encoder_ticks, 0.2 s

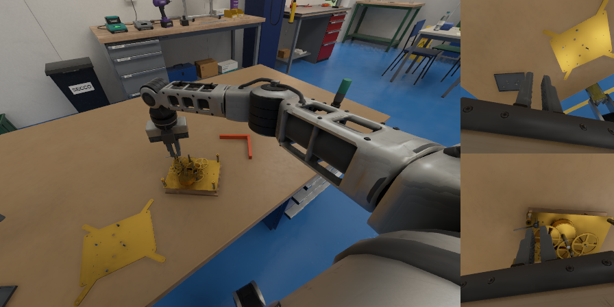R joints 80 5 -86 49 80 -85 56, 565 -39 85, 1 0 -100, -20 -98 -1, 10. L joints 76 63 -67 107 87 -102 4, 420 303 194, 0 0 -100, -63 -78 0, 15. Torso joints 377. Base. Head -25 45. Camera 114 -34 492, 64 -30 -71, -42 -91 0
2958,2101,1064,2606,2962,1083,2685,10,2917,2764,1288,3267,3040,883,2089,15,377,0,0,2048,1767,2560

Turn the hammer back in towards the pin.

2955,2095,1064,2593,2960,1087,2679,10,2917,2764,1289,3268,3039,883,2089,15,377,0,0,2048,1768,2560
